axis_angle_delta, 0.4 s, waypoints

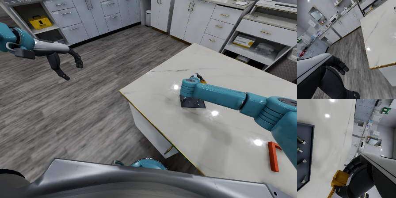R 613 -276 94, 22 -85 -48, 97 25 0, 37, tips 15 20 124, 21 72 125, 4 73 125. L 451 341 272, 0 1 -100, -99 17 0, 60, tips 15 -9 124, 21 -85 125, 5 -84 125. Base. Camera 162 7 536, 57 6 -82, 10 -100 0

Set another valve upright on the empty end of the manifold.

right position: -0.1 -0.1 0.0; rotation: 0.37 0.74 0.56 0.7; gripper: 2.3; thumb: 0.1 2.3 -0.6; index: 0.0 -1.6 -0.4; middle: 0.0 -0.8 -0.2
left position: 0.0 0.0 0.0; rotation: 0.62 0.67 0.41 0.2; gripper: 6.0; thumb: 0.0 -0.1 0.0; index: 0.0 0.0 0.0; middle: 0.0 0.0 0.0
base: -2.0 0.8 -4.2
